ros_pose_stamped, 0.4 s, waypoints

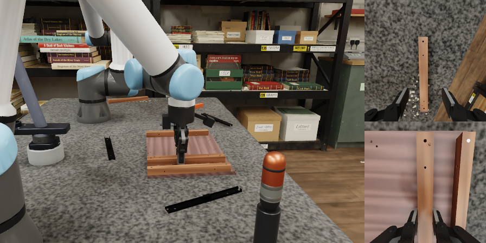R 407 -72 38, -1 0 -100, 4 -100 0, 25. L 180 768 103, 1 0 -100, -37 93 0, 62. Camera 337 -841 379, 9 95 -30, 100 -9 1
right_pose: {position: {x: 0.4067, y: -0.0718, z: 0.0378}, orientation: {x: 1.000, y: 0.018, z: -0.004, w: 0.001}}
right_gripper: {position: 0.0246}
left_pose: {position: {x: 0.1805, y: 0.7677, z: 0.1029}, orientation: {x: -0.188, y: 0.982, z: 0.001, w: 0.004}}
left_gripper: {position: 0.0624}

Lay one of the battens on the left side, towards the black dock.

right_pose: {position: {x: 0.4068, y: -0.0719, z: 0.0349}, orientation: {x: 1.000, y: 0.017, z: -0.004, w: 0.001}}
right_gripper: {position: 0.0418}
